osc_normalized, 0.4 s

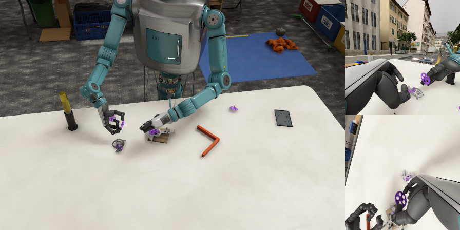R 631 -19 853, -8 98 -16, 52 -10 -85, 21, tips 17 21 106, 17 71 108, 7 44 69. L 621 70 863, 13 -78 -61, -94 10 -33, 3, tips 18 -34 106, 18 -60 108, 6 -43 75. Base. Camera 1429 444 1876, -66 -19 -72, -32 95 4

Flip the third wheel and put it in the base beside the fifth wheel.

[0.033, 0.116, 0.017, 0.157, 0.062, -0.032, 0.61, 0.000, 0.000, 0.000, 0.000, 0.000, 0.000, 0.000, 0.000, 0.000, 0.120, -0.181, -0.032, -0.222, 0.034, 0.044, 0.94, 0.000, 0.000, 0.000, 0.000, 0.000, 0.000, 0.000, 0.000, 0.000, 0.000, 0.000, 0.000]
